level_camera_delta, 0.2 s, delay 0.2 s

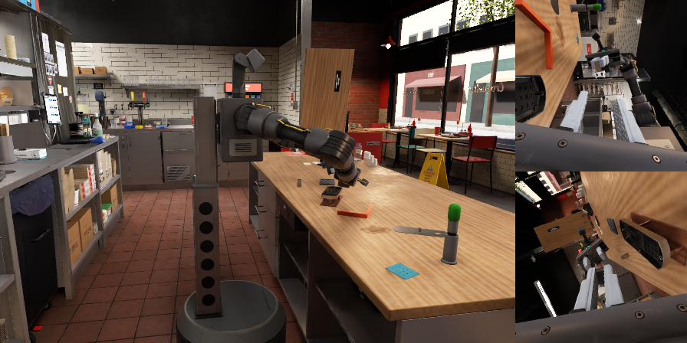R 400 337 1639, 9 17 98, -17 97 -15, 11. L 382 330 1792, -9 0 -100, -26 -96 2, 39. Base. Camera 1272, 0 19 98, 100 0 0

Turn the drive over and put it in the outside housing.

R500487569514496453490 L501499497 B500500500
